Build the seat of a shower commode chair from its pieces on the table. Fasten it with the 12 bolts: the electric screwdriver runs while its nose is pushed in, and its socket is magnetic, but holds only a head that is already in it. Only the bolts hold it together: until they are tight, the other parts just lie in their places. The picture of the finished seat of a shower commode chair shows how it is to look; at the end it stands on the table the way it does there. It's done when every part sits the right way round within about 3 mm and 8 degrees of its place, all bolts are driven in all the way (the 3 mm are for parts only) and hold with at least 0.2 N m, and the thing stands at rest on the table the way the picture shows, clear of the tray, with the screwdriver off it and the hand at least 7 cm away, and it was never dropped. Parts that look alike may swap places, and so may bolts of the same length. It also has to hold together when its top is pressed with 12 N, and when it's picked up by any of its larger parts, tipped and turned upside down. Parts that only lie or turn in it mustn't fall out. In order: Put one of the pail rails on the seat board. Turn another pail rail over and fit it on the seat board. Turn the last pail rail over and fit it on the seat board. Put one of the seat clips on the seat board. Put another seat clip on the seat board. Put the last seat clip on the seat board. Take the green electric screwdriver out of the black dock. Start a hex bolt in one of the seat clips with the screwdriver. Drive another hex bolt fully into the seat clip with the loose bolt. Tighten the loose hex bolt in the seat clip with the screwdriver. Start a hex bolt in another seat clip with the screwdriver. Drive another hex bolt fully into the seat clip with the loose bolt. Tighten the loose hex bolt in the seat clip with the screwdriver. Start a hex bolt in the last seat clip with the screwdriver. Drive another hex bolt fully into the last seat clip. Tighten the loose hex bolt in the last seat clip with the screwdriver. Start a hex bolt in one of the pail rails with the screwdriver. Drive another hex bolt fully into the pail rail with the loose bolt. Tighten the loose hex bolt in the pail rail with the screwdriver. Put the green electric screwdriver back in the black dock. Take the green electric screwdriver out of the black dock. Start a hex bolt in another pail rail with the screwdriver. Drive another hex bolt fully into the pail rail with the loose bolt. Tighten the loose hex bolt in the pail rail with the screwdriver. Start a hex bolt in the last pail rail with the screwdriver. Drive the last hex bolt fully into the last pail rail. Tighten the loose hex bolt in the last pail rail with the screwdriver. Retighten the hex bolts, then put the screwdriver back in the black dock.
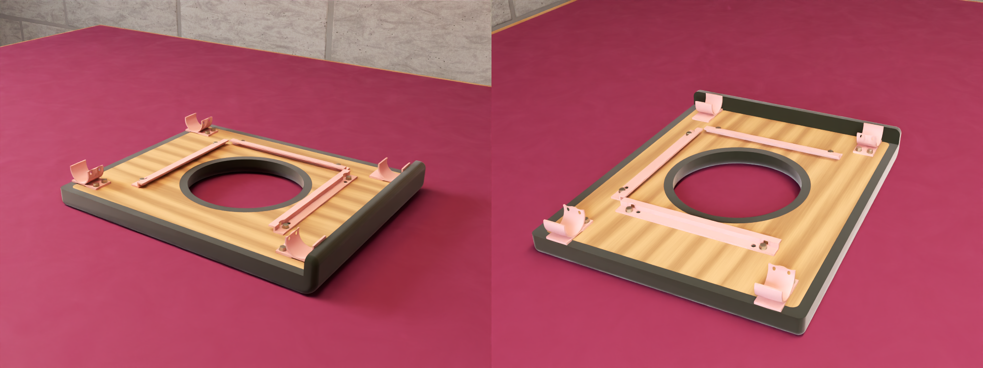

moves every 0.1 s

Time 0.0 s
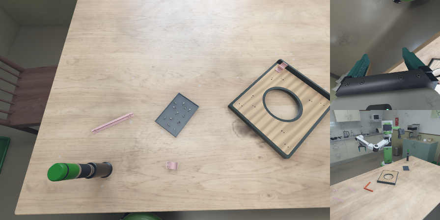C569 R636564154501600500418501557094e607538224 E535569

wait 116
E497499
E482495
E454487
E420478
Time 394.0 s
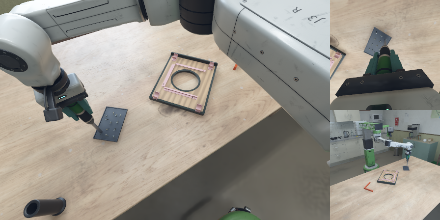C559 R438600306500600501412501453031e518527320 E469559

R502500494499538500500
R502501494499538500500
R502501494499537500500
R502501495500532500500
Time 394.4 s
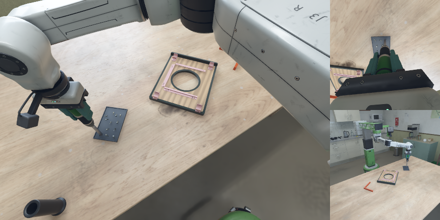C559 R439600304500600500400500506031e518526320 E469559

R501501496500524500500
R499501497500514500500
R497500497499506500500
R495500497499502500500
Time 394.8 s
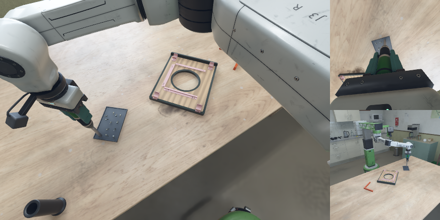C559 R438600303501600500403501524031e518525319 E469559

R493500497
R491500497
R492500497
R495500498
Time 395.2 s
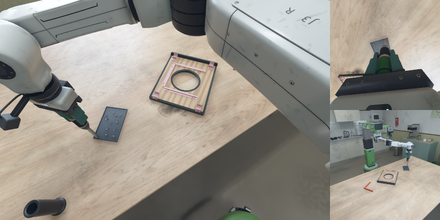C559 R435600302501600500403501524031e515526318 E469559

R497500499
R498497500
R500493502
R502490506
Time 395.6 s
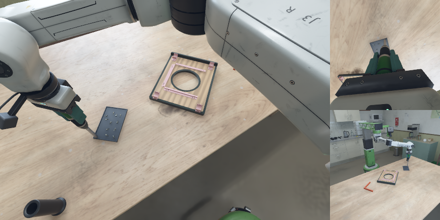C559 R435598302501600500403501524031e514526318 E469559

R503489511
R502490511
R502492509
R502495505
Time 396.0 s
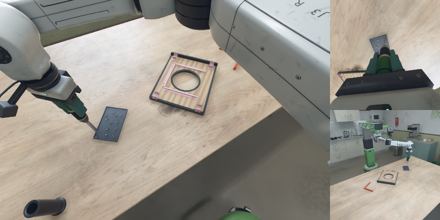C559 R436595306501600500403501524031e516524319 E469559

hold
hold
hold
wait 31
R502499500500503502500
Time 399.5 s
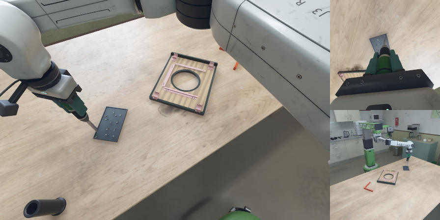C559 R436595306500600500403500524031e517524319 E469559

R505499500499507504500
R511501500498515508500
R518502500496522512500
R522504501493527515500
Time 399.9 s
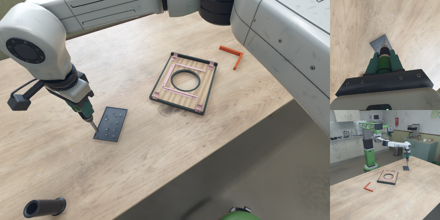C559 R442596307486599498413489548031e527525323 E469559

R523505501490530516500
R524507500488531516500
R524508500487531516500
R524511500485530516500
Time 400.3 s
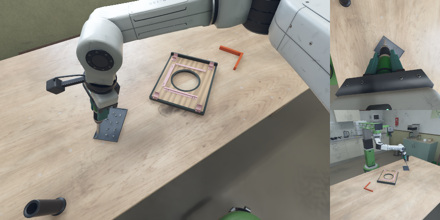C559 R451600307461592493447483583031e551532328 E469559

R523511500482529516500
R521512500480527515500e558546488
R520514500479526515500
R518516500477525515500
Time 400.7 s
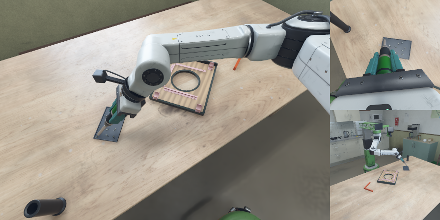C559 R460606307438577489487504599031e576551323 E469559

R518517499476524514500
R516518499475521514500
R514517499475519513500
R511514500479515510500
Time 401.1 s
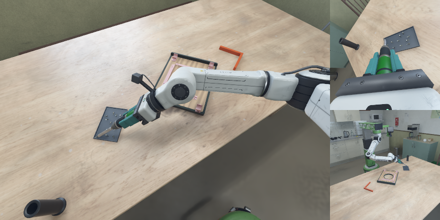C559 R467614307420559486512539591031e594573307 E469559

R507510500485510507500
R504508500492505504500
R502507499497502502500
R501505498
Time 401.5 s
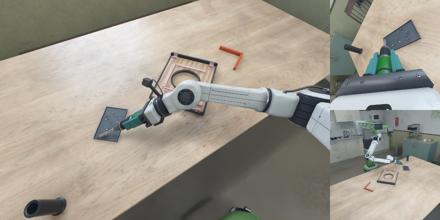C559 R468618307416553486516549585031e598582298 E469559

R500502497
R500501497
R500501497
R500502497
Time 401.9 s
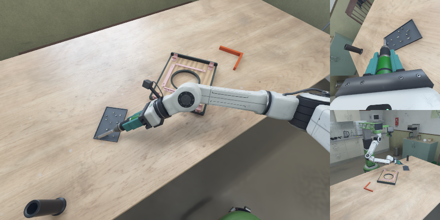C559 R468618306415552486516549586031e598583297 E469559

R501502497
hold
hold
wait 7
R500501498500498498500
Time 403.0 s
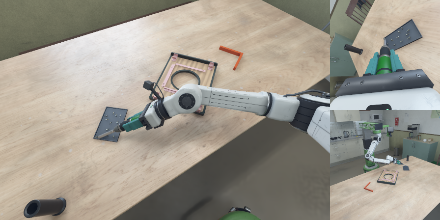C559 R468618306415551487516549586031e599584296 E469559

R500501498503496498500
R500500499507493499500
R500499499515488500500
R500498499523484502500
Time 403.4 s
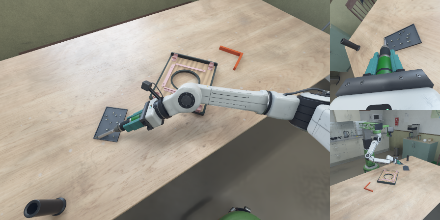C559 R468618306416552487506534594031e599583297 E469559

R500498500528481503500
R500497501530479504500
R500497501531479504500
R500496501531480505500
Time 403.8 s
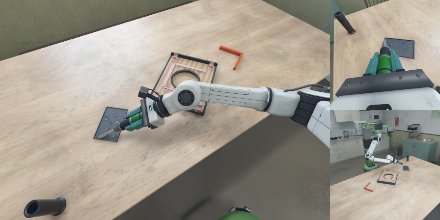C559 R468617306417553486477490597031e598581299 E469559

R500496501530481505500
R500496502528483505500
R500497501521487504500
R500498501514491503500
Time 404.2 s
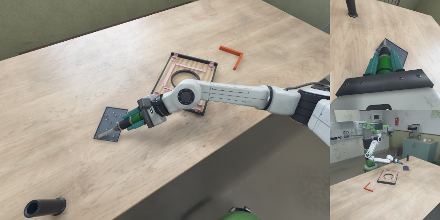C559 R468616306417553486458456579031e598580300 E469559

R499501500508495502500
R499504499
R499504498
R499502499
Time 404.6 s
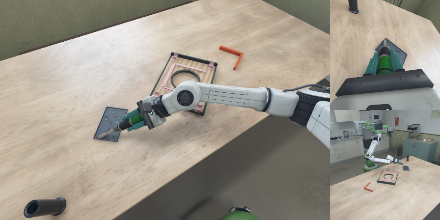C559 R468617306416553486457451576031e598581299 E469559

R498501499
R497500499
R496500499
R496500498
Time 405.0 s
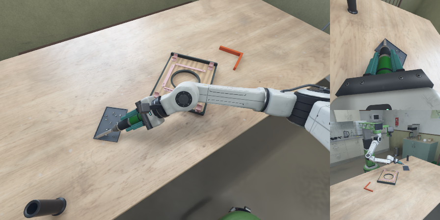C559 R466618306416552487458451576031e597582299 E469559

R496500498498500499500
R496500498495502498500
R497500498488506497500e496504500
R498500498480511497500
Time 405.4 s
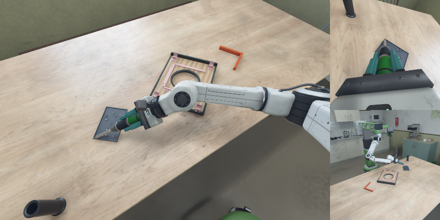C560 R464617305416553486462462584031e594582299 E469559

R499501498474515496500
R498500498470517495500
R498500498468518495500
R498500498467519495500
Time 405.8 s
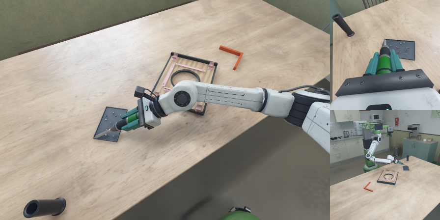C559 R465617306416553486486503599031e596583299 E469559

R499500497467519495500
R499500497467519495500
R498500497467519495500
R498500497467519495500
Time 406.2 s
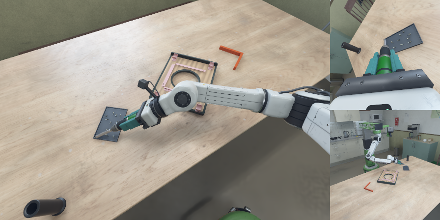C559 R465617306416553487516548586031e596583299 E469559

R498500497467519495500
R498500497467519495500
R498500497467518495500
R498500498467518495500e497506496
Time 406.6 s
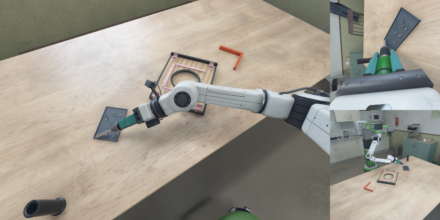C559 R466617306416552486540578548031e596584298 E469559

R498499498467519495500
R498498498467519495500
R498498498470517495500
R497498498474514496500
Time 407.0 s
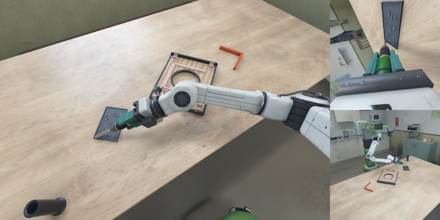C559 R465617306416552486553585498031e595585297 E469559

R498498499482510497500
R499498499489506498500
R501495499495502499500
R502491499498500498500
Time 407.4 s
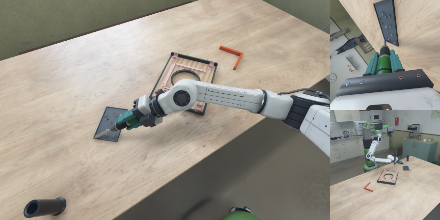C559 R465616306416553486555582483031e595584298 E469559

R497483498500499491500e490476525
R488477495502499483500e472461543
R478473493504500476500e447450553
R471472492505500471500
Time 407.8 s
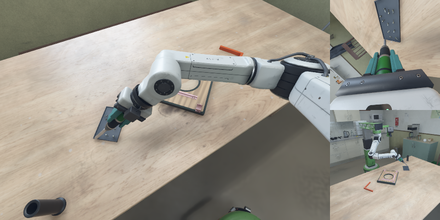C559 R459607303435575487576564486031e583570314 E469559

R466473490506500469500
R463476489506500468500
R461480488506501469500
R461485490506501469500
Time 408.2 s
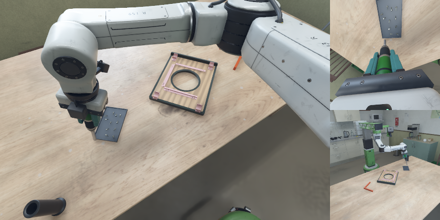C559 R444598299477597495597523490031e541543325 E469559

R466490491505500474500
R475493493503500483500
R487496496502500491500
R495498499
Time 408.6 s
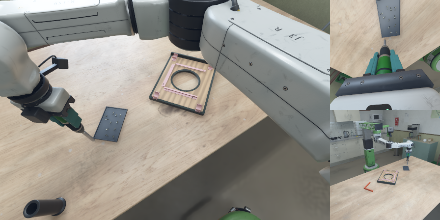C559 R435595297500600499600500490031e514534317 E469559

hold
hold
hold
hold
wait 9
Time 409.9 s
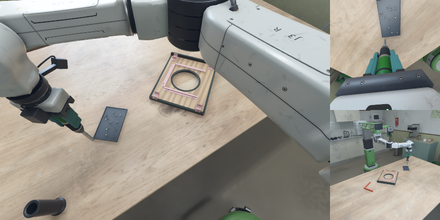C559 R435595297500600499600500490031e514533317 E469559

hold
hold
hold
hold
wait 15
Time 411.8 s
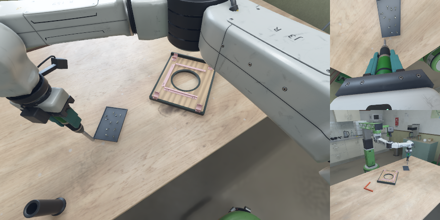C559 R435595297500600499600500490031e514533317 E469559

hold
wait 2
R500497499
R501493499
R501486500
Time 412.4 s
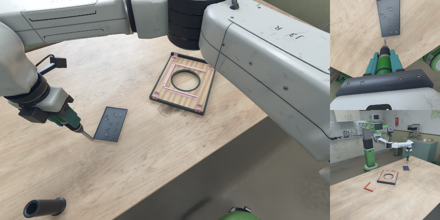C559 R435594296500600499600500490031e514533317 E469559

R501477501
R503473503500498500500
R511476508500494500500
R521483516500490500500
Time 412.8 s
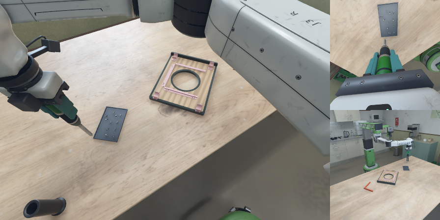C559 R438584299500600499600500496031e516528319 E469559

R532491525500484500500
R540497530500480500500
R545499534500478500500
R547498535500478499500
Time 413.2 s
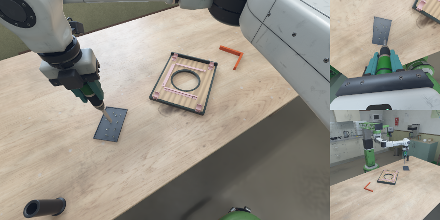C559 R455583312500600499597501525031e533527325 E469559

R548499536500478499500e550503510
R548499536500477500500
R547499536500477500500
R546498537500478500500
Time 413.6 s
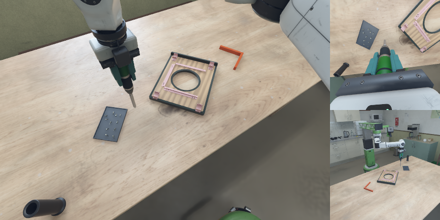C559 R475583327500600499583501556031e555527328 E469559

R547499537500478499500
R547499537500477499500
R547498536500477500500
R547498536500477500500
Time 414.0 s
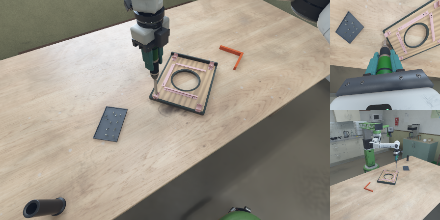C559 R495583343500600499560501580031e573527327 E469559

R546499535500477500500
R546499534500477500500
R547499534500478500500
R547498535500478500500
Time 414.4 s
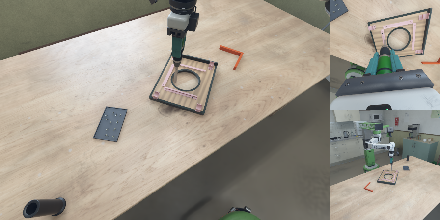C559 R515583358500600499531501595031e588526323 E469559

R547499535500477500500
R548499534501477500500
R547499533501477500500
R546499533500477500500
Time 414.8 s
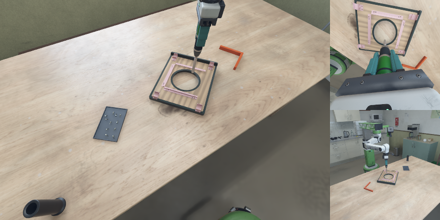C559 R535583372500600499498501600031e597526319 E469559

R546498534500477499500
R545498533501478499500
R539499529501481500500
R531502523500485500500
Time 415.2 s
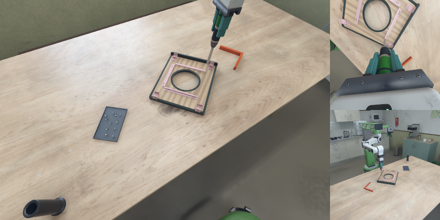C559 R553583386500600499469501595031e600526318 E469559

R519509514500490500500
R509514506501495500500
R503510502
hold
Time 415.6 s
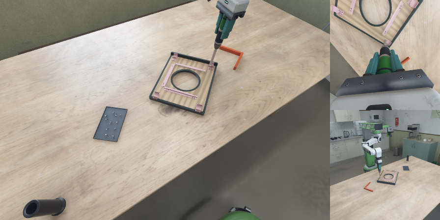C559 R557588388500600500462500593031e600528318 E469559

hold
hold
hold
hold
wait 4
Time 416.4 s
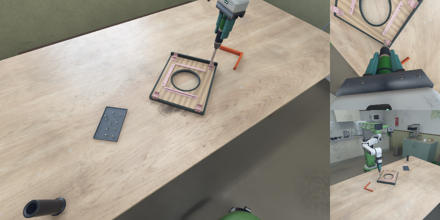C559 R556588388500600500462500593031e600528318 E469559

hold
hold
hold
hold
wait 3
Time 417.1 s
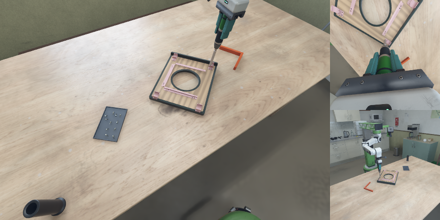C559 R556588388500600500462500593031e600528318 E469559

hold
hold
hold
hold
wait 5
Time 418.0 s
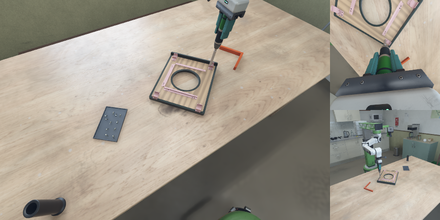C559 R556588388500600500462500593031e600528318 E469559

R500500500
R500501500
R500503500
R500504501
